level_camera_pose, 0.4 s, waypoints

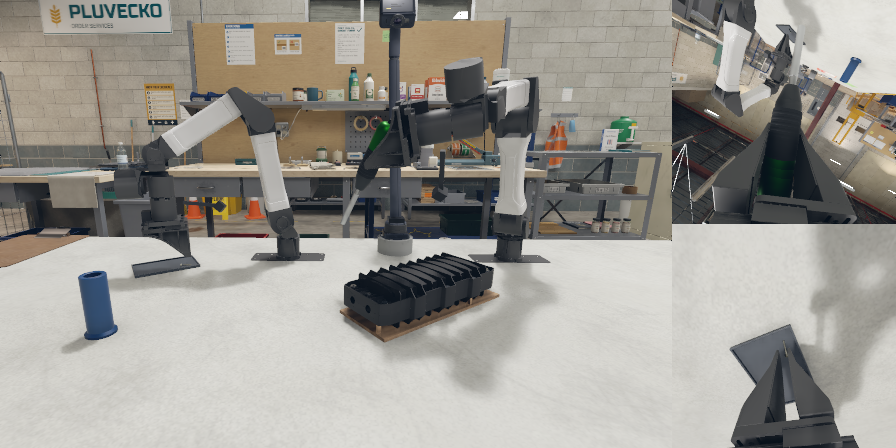R -376 273 884, 0 100 1, 37 0 -93, 11. L 67 37 687, -95 16 27, -23 24 -94, 35. Camera 312, 0 22 98, 100 0 0
R406568471500600501537500407011 L517509422405516527477524406035

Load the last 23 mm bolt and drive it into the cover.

R405571471499600500538500407014 L517509422405516527477524406025
